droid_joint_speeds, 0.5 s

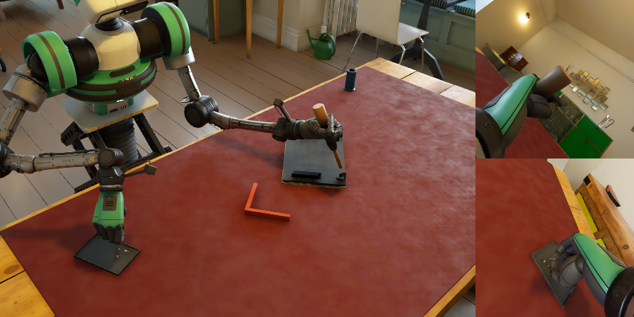R joints 42 54 -46 116 24 -93 84, 507 -276 801, 0 0 -100, 77 -63 0, 0, tips 17 40 106, 20 50 107, 6 45 64, -11 42 57, -22 41 52. L joints 29 4 15 82 -38 13 118, 699 321 979, 85 -49 18, -40 -84 -37, 0, tips 14 -49 121, 23 -43 123, 5 -46 123, -9 -33 64, -21 -36 65. Torso joints 206. Base. Camera 1409 -653 1720, -62 54 -58, 66 75 0

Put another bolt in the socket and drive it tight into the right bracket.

[0.00, 0.00, 0.00, 0.00, 0.00, 0.00, 0.00, 1.00, 0.000, 0.000, 0.000, 0.000, 0.000, 0.000, 0.000, 0.000, 0.000, 0.000, 0.000, 0.000, 0.000, 0.000, 0.000, 0.00, 0.01, 0.00, 0.00, 0.00, 0.01, -0.01, 1.00, 0.000, 0.000, 0.000, 0.000, 0.000, 0.000, 0.000, 0.000, 0.000, 0.000, 0.000, 0.000, 0.000, 0.000, 0.000, 0.000, 0.000, 0.000, 0.000]
